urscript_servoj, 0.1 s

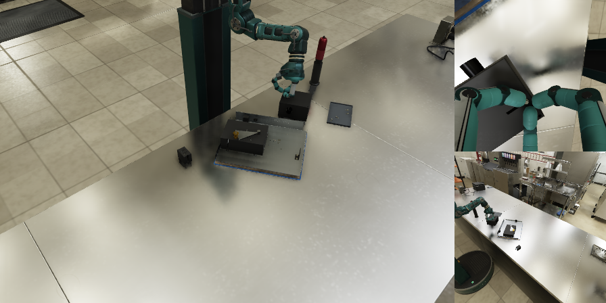R joints -12 0 99 -30 -81 -142, 387 -1 72, -21 -12 -97, -85 51 12, 11, tips 0 -15 135, 10 6 134, -12 7 135. Torso joints 762. Base. Camera 1154 -1002 932, -54 48 -69, 67 74 0
servoj([-0.2113, 0.0058, 1.7322, -0.5239, -1.4177, -2.4805])
rq_move(236)
set_thumb([0.000, -0.015, 0.135])
set_index([0.010, 0.006, 0.134])
set_middle([-0.012, 0.007, 0.135])
set_torso([0.762])
set_base([0.000, 0.000, 0.0000])

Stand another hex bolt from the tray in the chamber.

servoj([-0.2151, 0.0191, 1.7778, -0.5221, -1.4698, -2.5070])
rq_move(235)
set_thumb([0.000, -0.016, 0.136])
set_base([0.000, 0.000, 0.0001])
